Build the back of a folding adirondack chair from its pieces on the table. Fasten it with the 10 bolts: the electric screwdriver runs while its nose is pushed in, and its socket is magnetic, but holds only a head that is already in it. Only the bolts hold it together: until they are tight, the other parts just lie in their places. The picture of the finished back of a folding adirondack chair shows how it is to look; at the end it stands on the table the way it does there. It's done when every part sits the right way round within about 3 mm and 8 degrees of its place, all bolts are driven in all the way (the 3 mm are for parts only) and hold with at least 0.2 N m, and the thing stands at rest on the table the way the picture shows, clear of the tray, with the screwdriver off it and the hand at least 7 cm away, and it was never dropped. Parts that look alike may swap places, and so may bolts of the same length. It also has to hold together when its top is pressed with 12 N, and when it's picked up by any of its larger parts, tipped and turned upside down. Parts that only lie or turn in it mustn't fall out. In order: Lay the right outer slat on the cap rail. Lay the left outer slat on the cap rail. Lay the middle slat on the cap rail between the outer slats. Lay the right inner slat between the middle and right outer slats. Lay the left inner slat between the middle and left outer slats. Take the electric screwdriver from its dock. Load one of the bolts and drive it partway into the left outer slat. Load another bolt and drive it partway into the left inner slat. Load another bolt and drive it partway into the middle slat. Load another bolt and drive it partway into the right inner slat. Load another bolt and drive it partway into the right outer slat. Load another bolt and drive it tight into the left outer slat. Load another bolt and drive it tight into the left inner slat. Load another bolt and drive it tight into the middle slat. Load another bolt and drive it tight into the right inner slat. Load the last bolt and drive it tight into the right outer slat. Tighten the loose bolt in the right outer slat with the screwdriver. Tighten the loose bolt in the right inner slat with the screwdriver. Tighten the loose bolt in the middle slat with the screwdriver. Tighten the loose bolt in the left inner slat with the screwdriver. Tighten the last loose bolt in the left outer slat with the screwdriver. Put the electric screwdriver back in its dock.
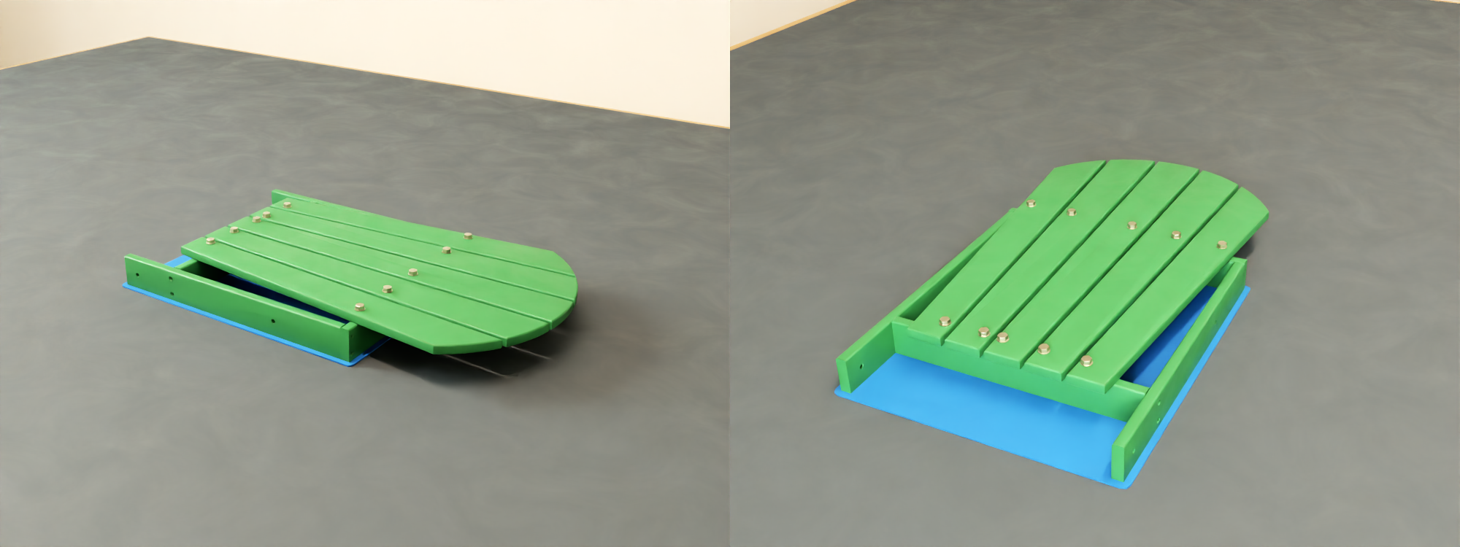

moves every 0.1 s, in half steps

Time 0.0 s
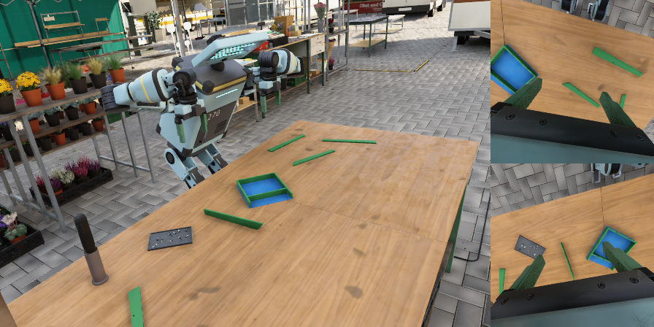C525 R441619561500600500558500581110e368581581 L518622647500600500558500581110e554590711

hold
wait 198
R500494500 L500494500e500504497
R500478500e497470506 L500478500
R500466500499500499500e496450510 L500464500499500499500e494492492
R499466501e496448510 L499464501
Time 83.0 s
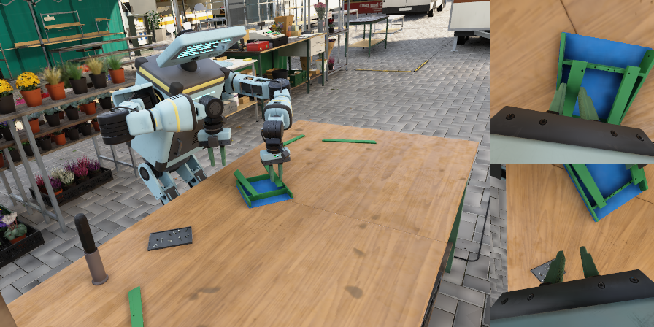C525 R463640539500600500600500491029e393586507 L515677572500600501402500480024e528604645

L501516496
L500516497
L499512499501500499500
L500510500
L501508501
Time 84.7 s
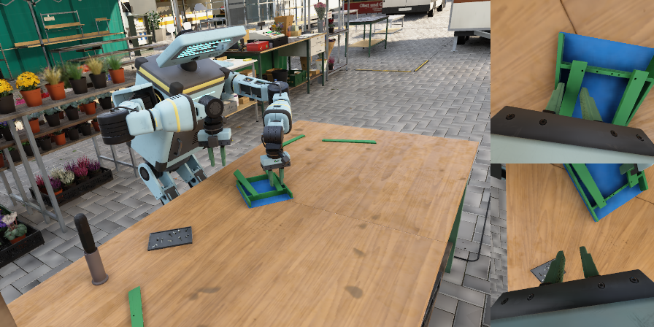C525 R463640539500600500600500491029e393586507 L515681571500600502402501480031e527606644

L501488501
L500482500
L500476500
L500472500
L500472500
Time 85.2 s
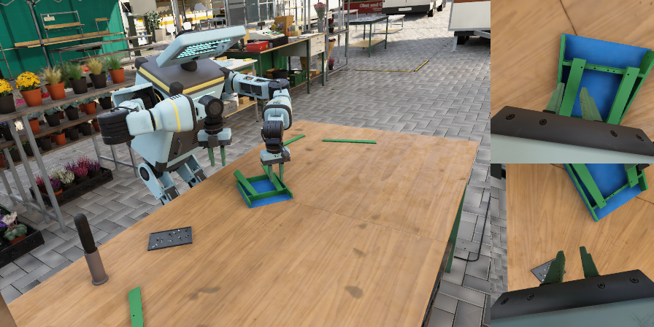C525 R463640539500600500600500491029e393586507 L515675571501600501402501480031e528603644

L499476499
L499484499
L500492500
hold
hold
L500500500
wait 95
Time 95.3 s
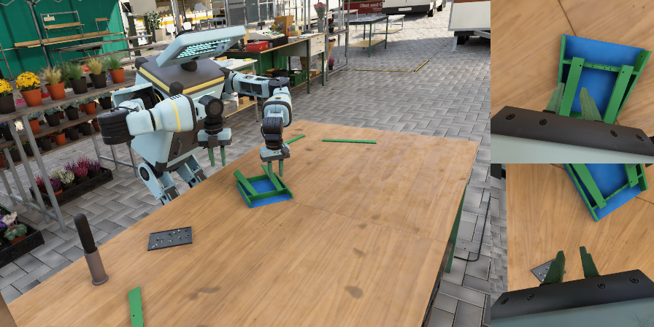C525 R463640539500600500600500491029e393586507 L515672571500600501402501480031e528601645

L502500504500498500515
L503500514500494500500
L507500528500488500500
L514500550500478500500
L519502569500470500500
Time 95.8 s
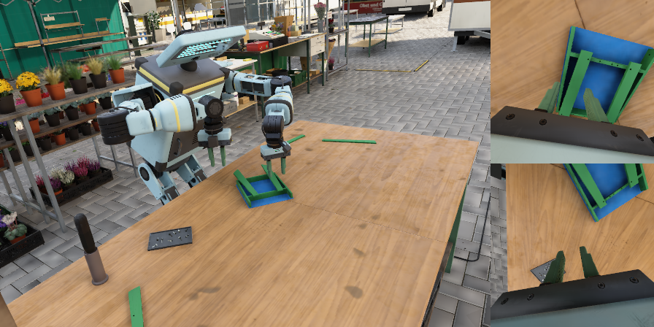C525 R463640539500600500600500491029e393586507 L517672577500600501404501471046e532601650

L524502584500464500500
L524502592500462500500
L525500594500460500500e532488589
L525502597501460501500
L525502597501460501500
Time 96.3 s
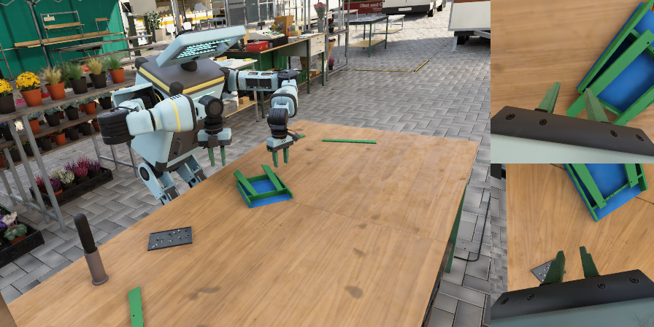C525 R463640539500600500600500491029e392586507 L523672599500600501419501442046e541599674

L524504595500460500500
L524504595500460500500
L524504595501460501500e503494595
L524504595501460501500
L525504594501460499500
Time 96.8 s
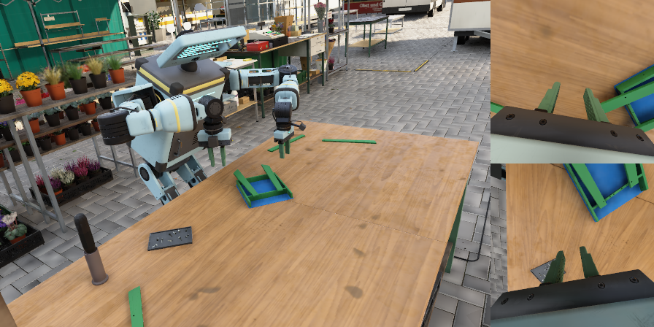C525 R463640539500600500600500491029e393586507 L530674628499600501450500414046e543598701

L527504595501460499500
L524504595500460500500
L524504595500460500500e469494596
L525504594500460500500
L525502594500460500500
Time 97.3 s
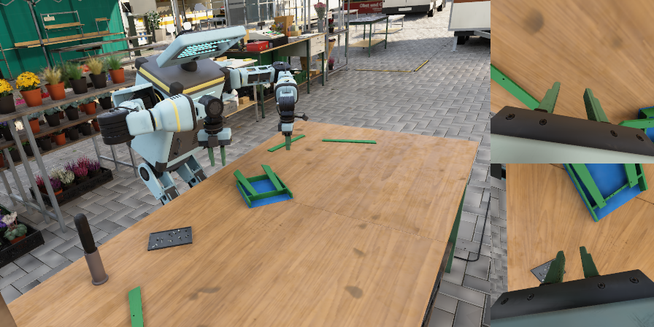C525 R463640539500600500600500491029e392586507 L537674653500600500486500401046e535598727

L524502595501460501500
L524502595500460500500
L524502595500460500500
L524502595500460500500
L527502595501458499500
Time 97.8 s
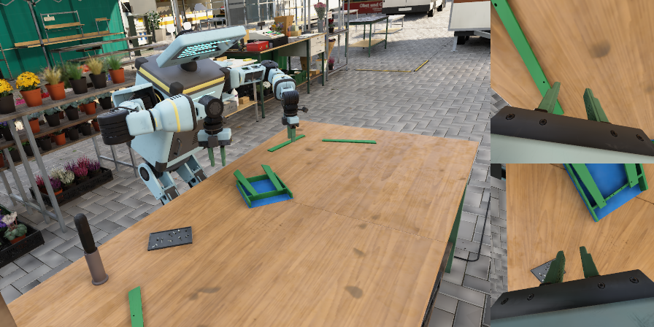C525 R463640539500600500600500491029e392586507 L544675679499600500524500403046e520598750

L525502597501460499500
L524502595500460500500
L524502595500460500500
L525506588500462500500
L520512576501468501500e463504523
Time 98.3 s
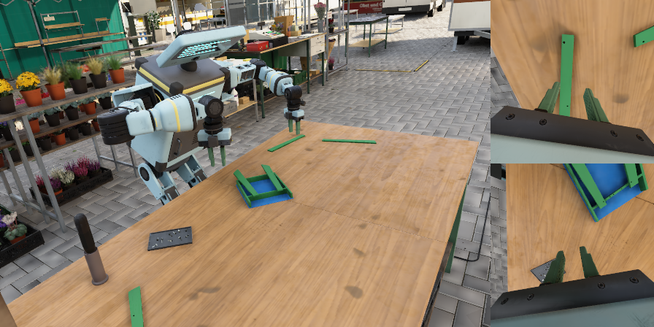C525 R463640539500600500600500491029e392586507 L550676703500600500555500417046e504596762

L515518557501476501500
L511524535500484500500
L506524517
L502520507500498500500
L500512503
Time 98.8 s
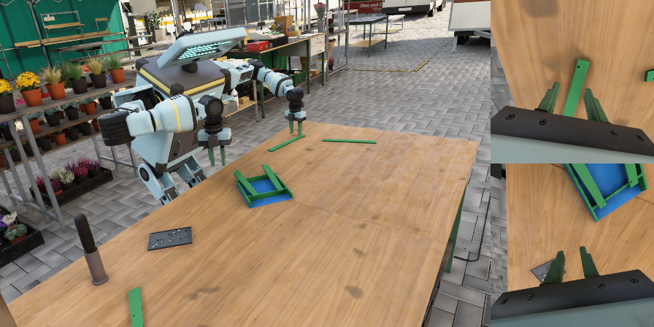C525 R463640539500600500600500491029e393587507 L553682714499600499568500427046e502597764

hold
hold
hold
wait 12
L495500493
L489500485
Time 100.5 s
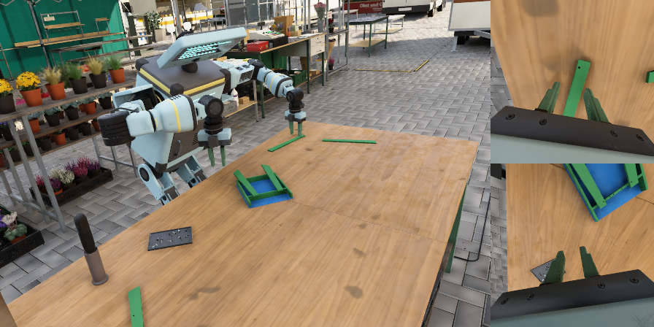C525 R463640539500600500600500491029e393587507 L553682714499600499568500427046e502597764

L480500471
L473500459
L476506461501502499500
L482512472
L488518486
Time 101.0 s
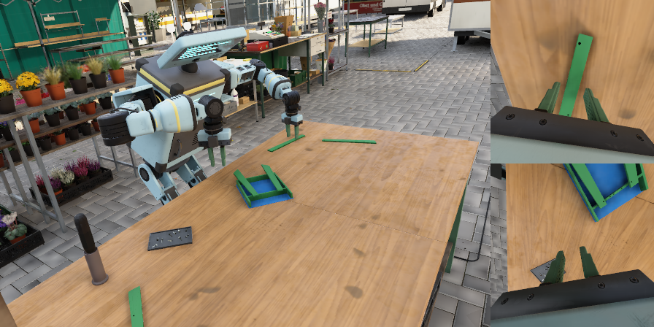C525 R463640539500600500600500491029e393587507 L547683705500600500568500426046e505597762

L496520496
L500518500
L500514500
L500508500
hold
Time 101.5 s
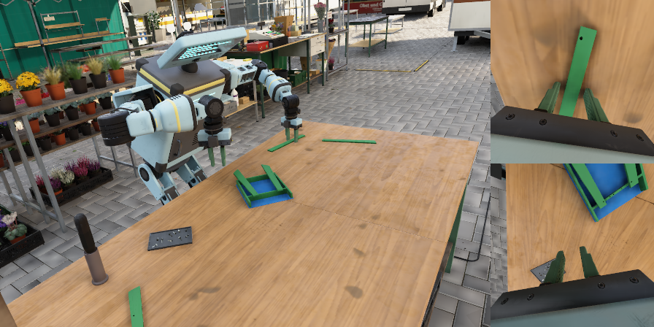C525 R463640539500600500600500491029e393587507 L546687704500600500568500426046e506598761

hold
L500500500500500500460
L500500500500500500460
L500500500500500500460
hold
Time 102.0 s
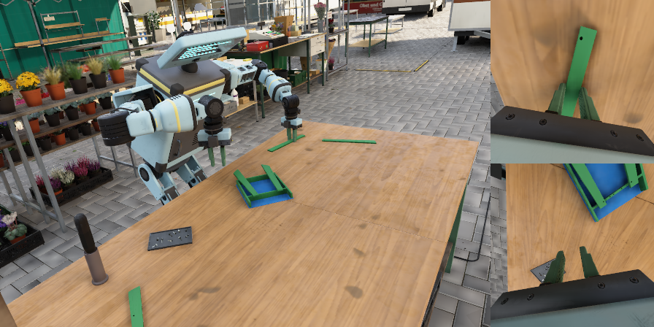C525 R463640539500600500600500491029e393587507 L546688704500600500568500426025e506598761

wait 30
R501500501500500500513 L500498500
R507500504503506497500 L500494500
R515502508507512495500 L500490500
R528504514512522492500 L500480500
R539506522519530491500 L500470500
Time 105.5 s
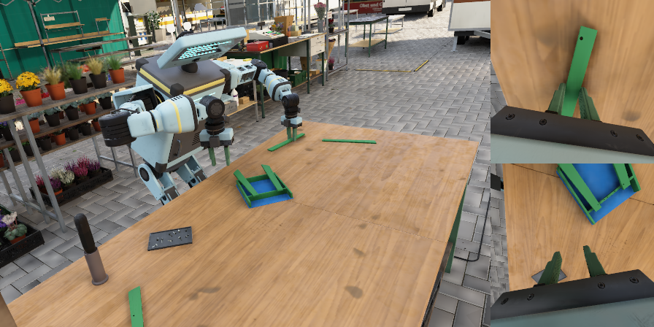C525 R466640541504600505598497481042e394587507 L547685705500600500568500426026e506597762

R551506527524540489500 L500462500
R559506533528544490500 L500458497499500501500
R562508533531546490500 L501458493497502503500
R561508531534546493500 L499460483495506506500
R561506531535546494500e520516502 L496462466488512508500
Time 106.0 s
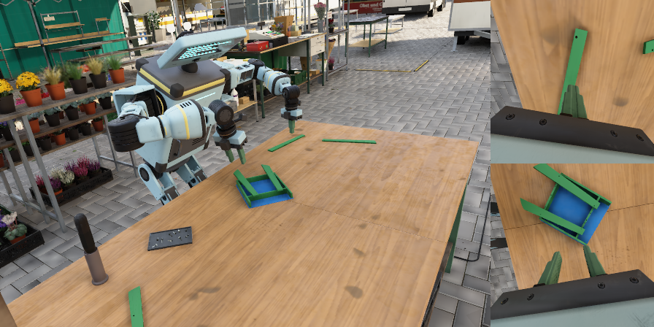C525 R481642549518595527582500443042e400592507 L546674703498600498566500425000e503596763

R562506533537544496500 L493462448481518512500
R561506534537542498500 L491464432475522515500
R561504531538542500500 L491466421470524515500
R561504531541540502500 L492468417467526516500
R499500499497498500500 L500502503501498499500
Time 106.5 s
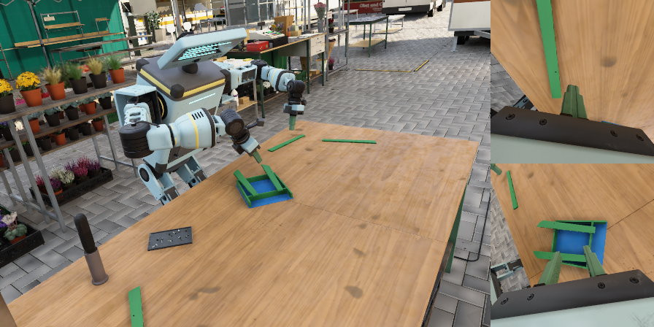C525 R498644558533581548554526420042e406599508 L544664684482595476550488414000e509597759

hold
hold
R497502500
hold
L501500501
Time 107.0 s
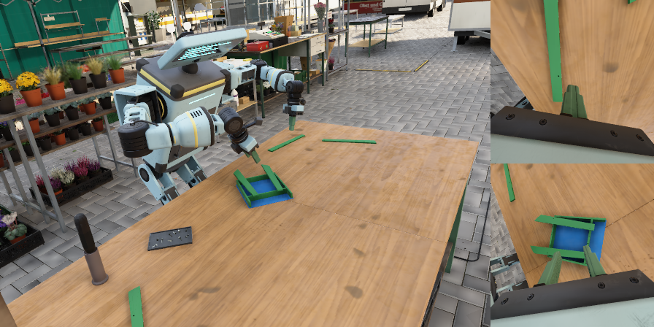C525 R495644556530585543560518422042e405597508 L545666689487597482555492417000e507597761

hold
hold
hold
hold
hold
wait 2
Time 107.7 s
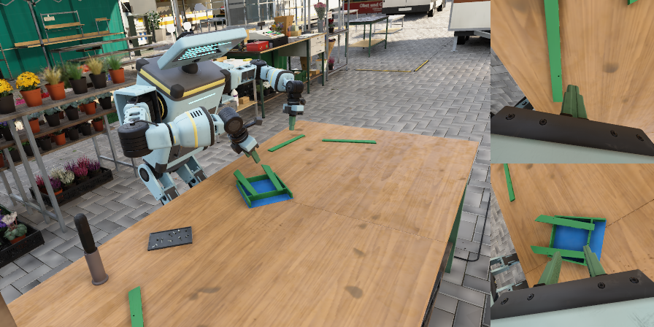C525 R494643557530585543561518422042e405597508 L545666689487597482555492417000e507597761

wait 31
L500500500500500500540
L502502507503500500540
L506506517504498498540
L517514535508494497533
L526522551511490494500
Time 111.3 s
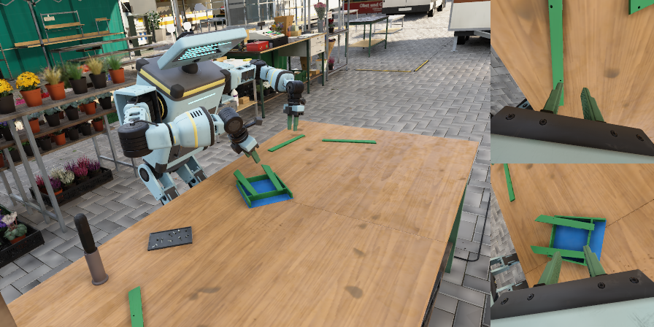C525 R494643556530585543561518422042e405597508 L546668693489598485556494418042e506597761

L533528568515486492500
L536530576518484489500
L534532569517486491500
L528536558512488492500
L520536537508492494500
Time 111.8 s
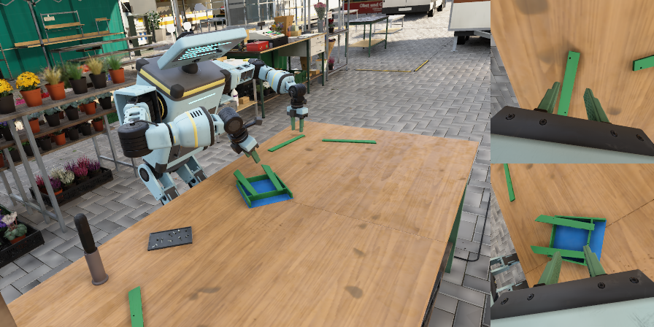C525 R494643557530585543560518422042e405597508 L555676711497600498566500425046e504596763

L511532521506496497500
L505524507
L501516501501500499500
L500508500
hold
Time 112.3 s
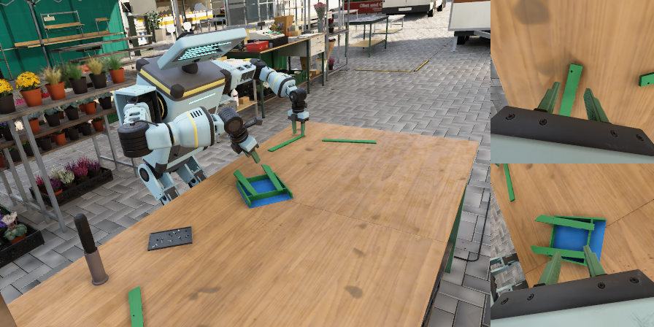C525 R494643556530585543560518422042e405597508 L557682714499600500568501426046e505596762

hold
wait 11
L499500499
L491500495
L481500485
L469500472e494506503
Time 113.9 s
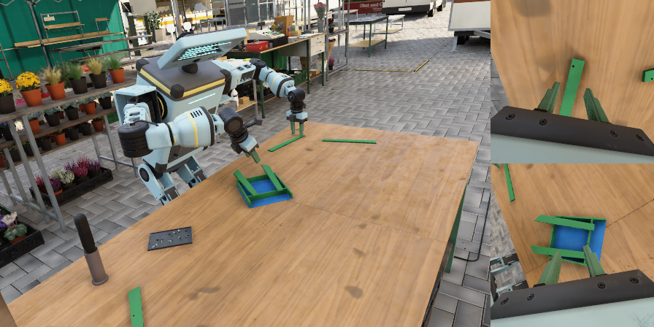C525 R495643557530585543561518422042e405597508 L554682712499600500568501426046e505596762

Re500498500 L462500465
L463504469e499504501
R501496499501500499500 L472508474
R499504501 L484520485
L495520493
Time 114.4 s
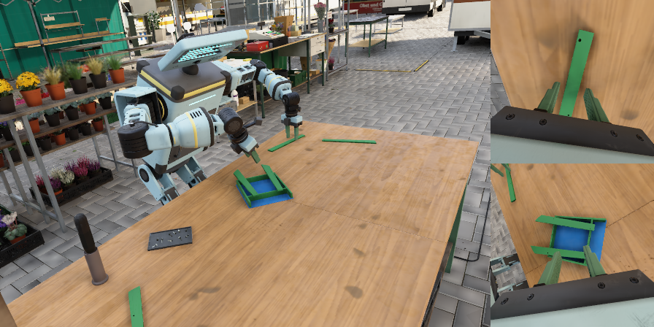C525 R494643557530585544561518423042e405598508 L547685705499600500568501426046e505598762

L499520499
L500512500
L500506500
hold
hold
L500500500499500499460
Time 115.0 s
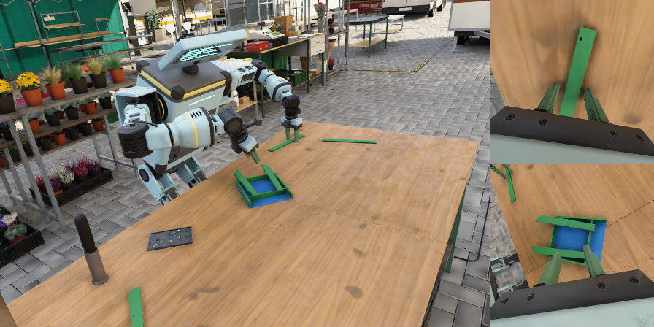C525 R494643557530585544561518423042e405598508 L547687705499600500568501426046e506598761

L500500500499500499460
L500500500500500500460
L500500500
hold
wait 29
R504500501503504500500 L500496500
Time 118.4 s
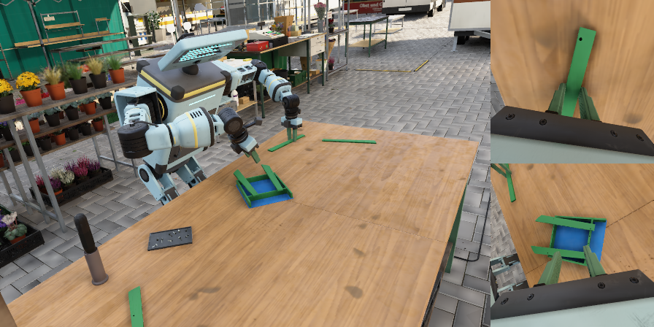C525 R494643557530585544561518423042e405598508 L547687705500600500568500426025e506598761

R512502505508508500500 L500490500
R523504513518514501500 L500480500
R533504520527522500500 L500472500
R542506525537526501500 L500464500
R549506526544530502500 L500458500
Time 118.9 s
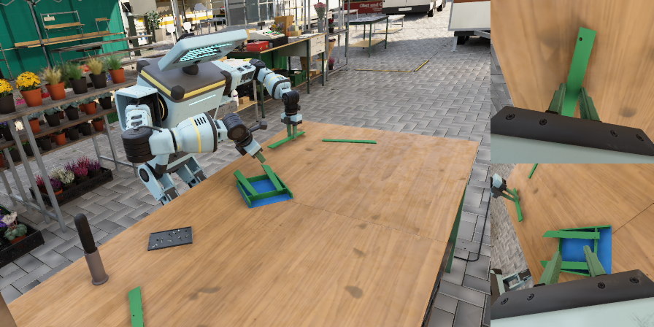C525 R502644561537575555548535419042e407603508 L547681705500600500568500426025e504597763

R554506527545530504500 L500458494499502501500
R555504529547528505500 L498460485496504504500
R554506527550526508500 L497468468489510509500
R551506527550524508500 L495474449482518511500
R552506526549522509500 L493480431477524514500
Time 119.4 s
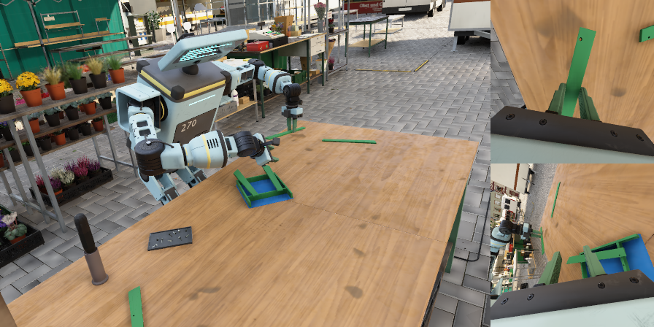C525 R515646568549552570526568432042e413616512 L546672700495600494563499423025e504596763

R552504526550518511500 L489484417471526514500
R552504526553516510500 L489486411468528514500
R551504525553514513500 L490486413467528513500
R551504525551510512500 L490484413465528511500
R551504525550508511500 L489484414464528510500
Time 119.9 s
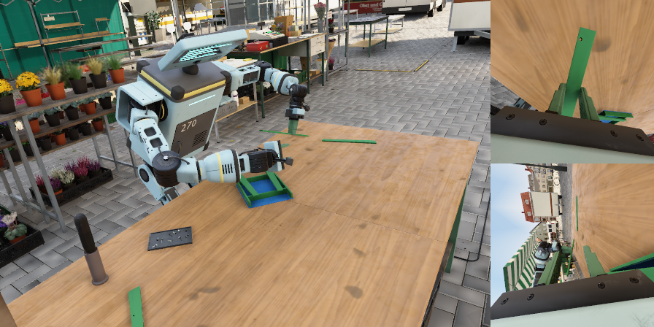C525 R530647575556517581508596474042e423632522 L543667675477592468540479411025e514600756

R546504526542506511500 L489482414462526509500
R539502528533502508500 L490480413462524509500
R531502528520502505500 L490478413462524506500
R524502527509502502500 L489480414461524505500e534510463
R516498521504500501500 L491480415459522503500
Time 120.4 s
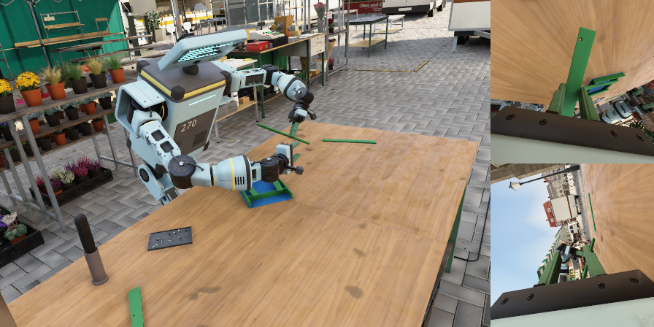C525 R540648582558500581501600499042e432640533 L540662654462576448523453415025e523603746

R511500515 L493478415458520502500
L491480415458518502500
L491480415456516501500
L492480417457516499500
R500500500 L494480418456514498500
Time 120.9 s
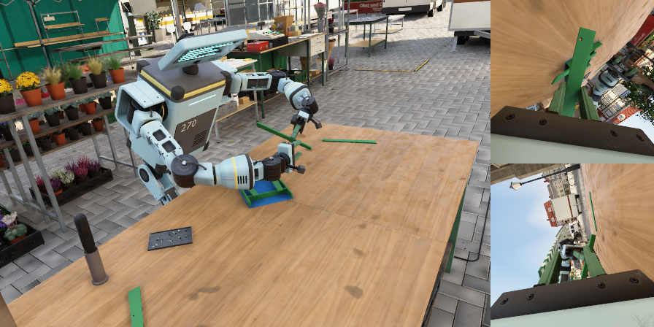C525 R542647585558499582500600501042e433640534 L538656628449548429509421440025e531610734

L494480418456512498500
L494478418453510498500
L492478417455508496500
L491478418455506496500
L492478425457504496500e505546442
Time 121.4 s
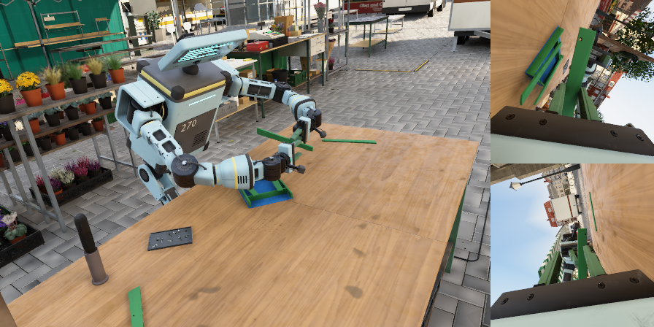C525 R542647585558499582500600501042e433640534 L536650606442517420502403478025e535624718

L496482436464500497500
L498486452474500498500
L497492470482500499500
L499496486
hold
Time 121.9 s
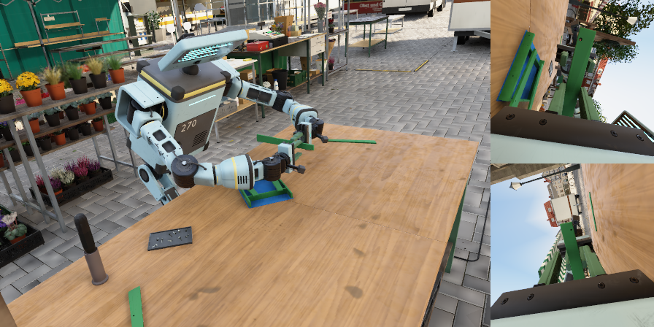C525 R542647585558499582500600501042e433640534 L535647594442500419501400500025e535632708

L500500500500500500500
hold
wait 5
R501500501
R503500506
R507500510
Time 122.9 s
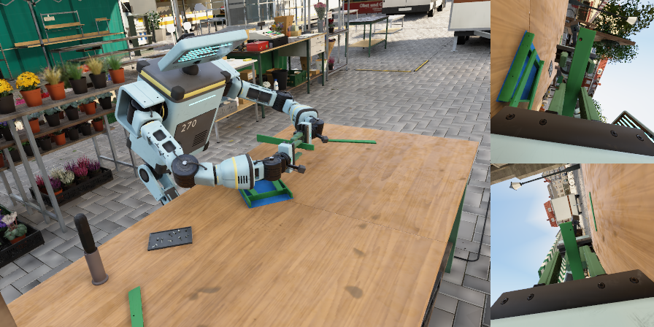C525 R542648585558499582500600501042e434640534 L535647594442500419501400500025e535632708

R512500514499500501500
R511498515
R509498514
R507500510
R505500507
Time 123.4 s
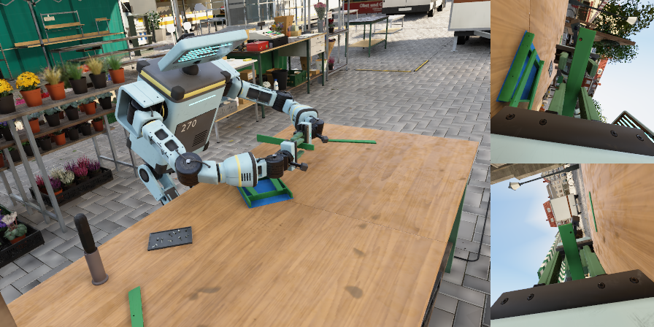C525 R545647589558500582500600500042e436640536 L535647594442500419501400500025e535632708

R502500504
hold
R500500500500500500460
R500500500500500500460
R500500500500500500465
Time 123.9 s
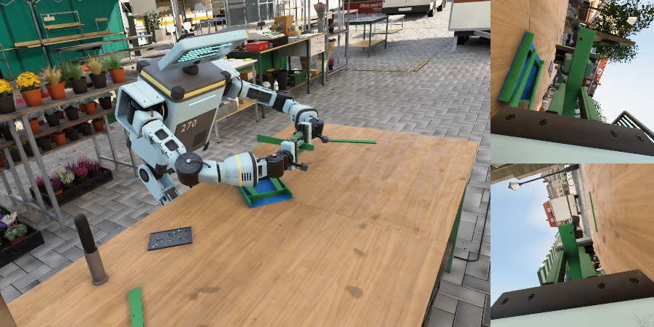C525 R545647589558500582500600500025e437640537 L535647594442500419501400500025e535632708

hold
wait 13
L500500500500500500523
hold
hold
hold
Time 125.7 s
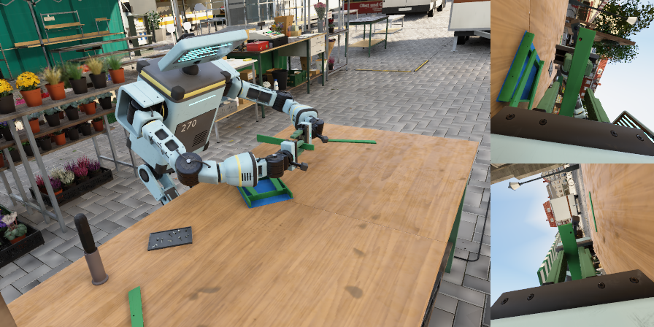C525 R545647589558500582500600500024e437640537 L535647594442500419500400500048e535632708

hold
L503500506
L506500511
L514500521
L520502529503500497500
R500500497 L523504534510500493500
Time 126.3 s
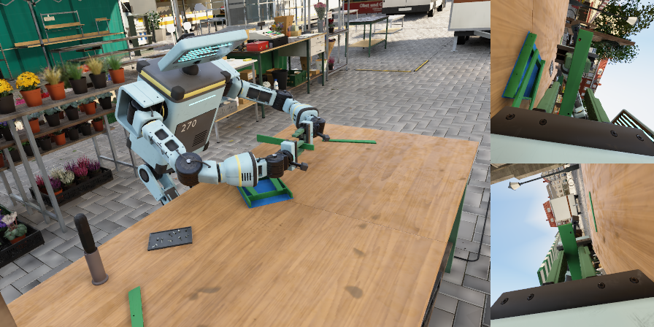C525 R545647589558500582500600500024e437640537 L538647598442501419500400499048e535630710

R495500493 L520506535516500488500
R488502489497500506500 L513512531528500482500
R481508485493500513500 L511516526537500474500
R475514483487502523500e481456456 L510518525542500468500
R468518484481502529500 L510520525547500467500
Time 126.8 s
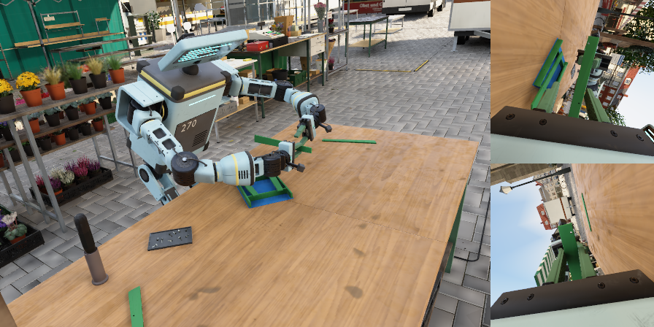C525 R541649586558510581490599495024e433635531 L542651607446534424480406472048e537618717

R465520487479502535500 L508518527547500467500
R464524486476504538500 L510518528547500467500
R465522485476504538500 L510518528547502467500
R464522483476506538500 L510516528547502467500e512446481
R464524483475508537500 L508514529547500467500
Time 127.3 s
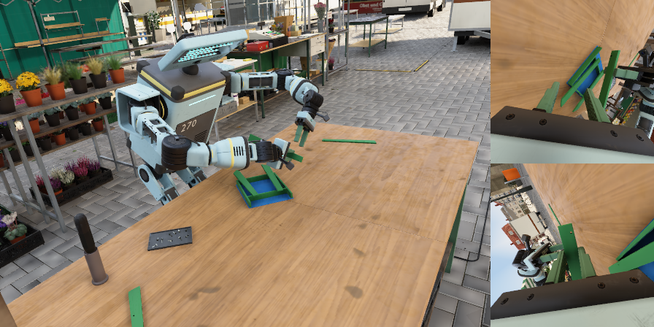C525 R532655582552545573458587476024e431614520 L544656614463578449455437437048e540603715

R462522482475508537500 L511514532547500467500
R462518482475510537500 L511512532547500467500
R462522482475512537500 L513512531545500468500
R462522482473512535500 L511508529543500471500
R462520482473512535500 L510506525537500474500
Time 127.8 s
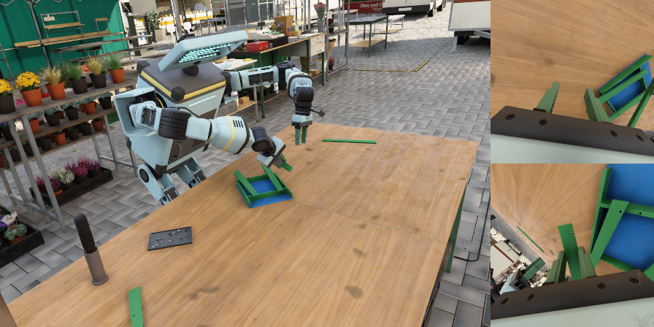C525 R521661577538576553430561464024e435589521 L547659623490599487443484420048e542593706

R462518482472514534500e530412541 L506506517525500482500e503476467
R461516480470516532500 L505504510515500489500
R461514480470516530500e528434547
R458520481472516531500e523464537 L497504503503500500500
R461514480470516530500e521476533
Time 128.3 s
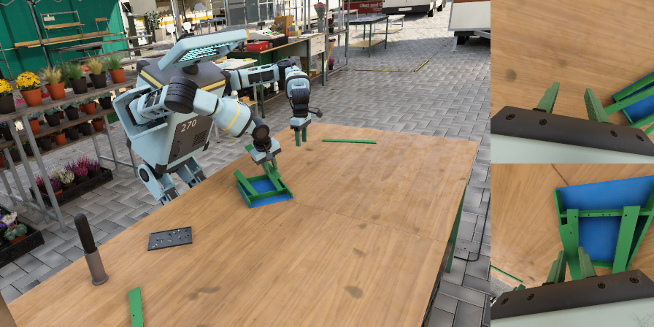C525 R512666572521594528412531463024e442571532 L549660625500600500442500418048e543591701

R461512480470516527500e521486527
R467518483471514522500e521498522
R472524486478512518500e521510516
R481530491485508513500e514524505 L500502500
R490530496492504506500e508532494
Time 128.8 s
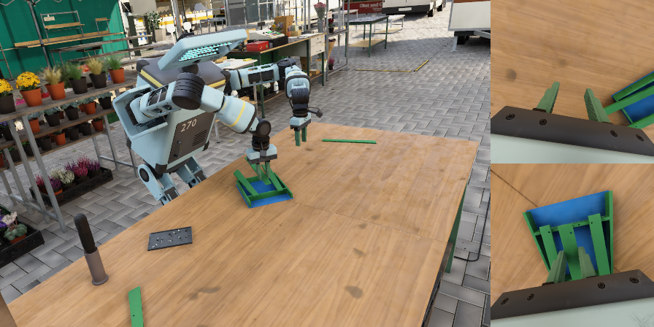C525 R503672567501600502404502472024e447571537 L548660625500600500442500418048e543590701

R496524499497502503500e504530490
R500512500
R500508500500500500500e500512494
hold
hold
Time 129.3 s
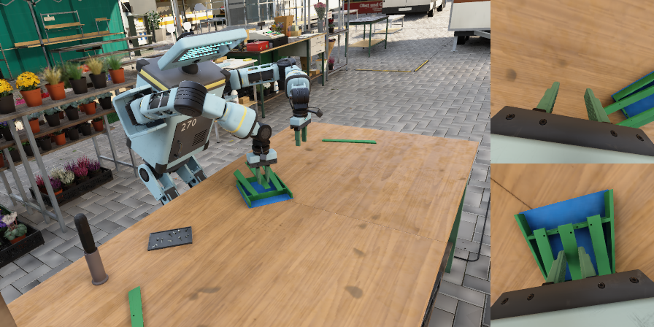C525 R502676567500600500404500472024e447576536 L548660625500600500442500418048e543590701

hold
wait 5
R500504500
R500510500e498516493
R499516501
R499520501500498500500e500526492
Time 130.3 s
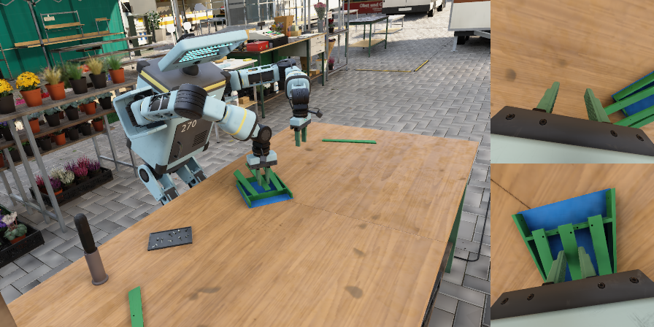C525 R502678567500600500404500472024e447579535 L548661625499600500442500418048e543591701

R501516501 Le499494499
R500516500e501516496
R504506498
R494516500
hold
